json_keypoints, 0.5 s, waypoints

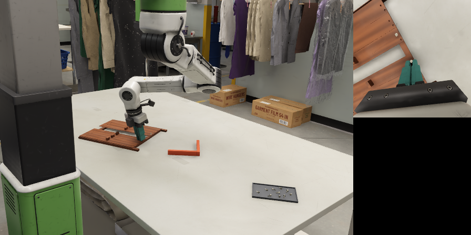R 479 341 28, 26 3 -96, 12 -99 1, 6. Base. Camera -409 -952 644, 61 72 -32, 77 -64 3
{"arm": {"points": [447.5, 338.0, 143.9, 477.4, 354.0, 28.1, 480.6, 328.2, 28.3]}, "base": [0.0, 0.0, 0.000]}

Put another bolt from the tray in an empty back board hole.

{"arm": {"points": [448.7, 338.0, 141.8, 478.8, 351.0, 25.9, 481.2, 331.1, 26.1]}, "base": [0.2, 0.0, 0.000]}
